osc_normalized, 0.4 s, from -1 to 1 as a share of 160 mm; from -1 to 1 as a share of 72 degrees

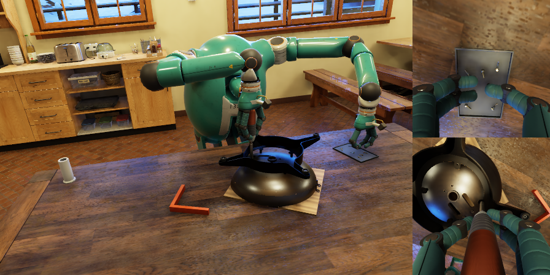R 481 -167 217, 0 1 -100, 21 -98 -1, 18, tips 0 -19 146, 12 16 146, -12 17 146. L 498 338 35, -1 0 -100, -1 -100 0, 9, tips 0 14 130, 12 -13 131, -12 -13 131. Base. Camera 1248 -638 614, -85 34 -41, 41 91 -8

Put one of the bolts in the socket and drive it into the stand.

[0.001, 0.001, 0.025, 0.000, 0.000, 0.000, 0.95, 0.000, 0.000, 0.000, 0.000, 0.000, 0.000, 0.000, 0.000, 0.000, 0.000, 0.000, 0.000, 0.000, 0.000, 0.000, 0.85, 0.000, 0.000, 0.000, 0.000, 0.000, 0.000, 0.000, 0.000, 0.000, 0.000, 0.000, 0.000]
